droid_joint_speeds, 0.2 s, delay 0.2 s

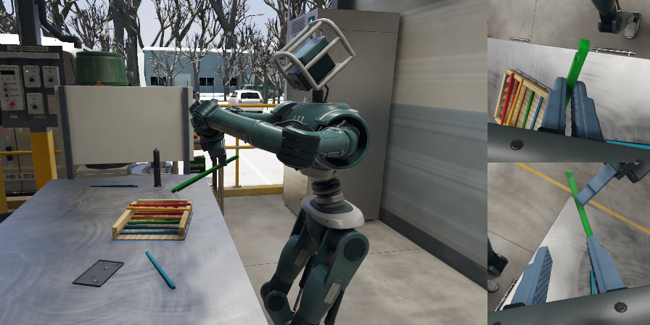R joints 88 56 -77 112 -40 58 -87, 389 -64 1177, -15 87 -47, 77 40 49, 38. L joints 97 48 -84 105 -47 80 -132, 379 87 1138, -32 -56 -76, 5 79 -61, 7. Torso joints 442. Base. Camera 564 1173 1387, -22 -95 -22, -97 22 1

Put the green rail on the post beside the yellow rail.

[-0.08, -0.17, -0.14, 0.06, -0.19, -0.26, 0.05, 0.66, -0.04, -0.05, 0.06, 0.06, 0.11, -0.06, -0.02, 1.00, 0.031, 0.000, 0.000, 0.00]
